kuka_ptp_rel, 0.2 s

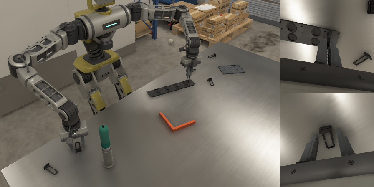R joints 77 76 -99 88 -92 69 37, 406 -464 782, 0 0 -100, -41 -91 0, 40. L joints 82 59 -97 98 -96 78 -161, 445 298 821, 0 0 -100, 37 93 0, 4. Torso joints 366. Base. Camera 1062 -726 1590, -56 55 -62, 70 71 0

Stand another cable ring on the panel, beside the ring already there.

R: PTP_REL {A1 -0.67, A2 -0.27, A3 -0.20, A4 -0.46, A5 -0.04, A6 -0.84, A7 -0.14}
L: PTP_REL {A1 -0.21, A2 -0.11, A3 -0.05, A4 -0.37, A5 -0.06, A6 -0.23, A7 -0.23}
L: GRIP(0.4)
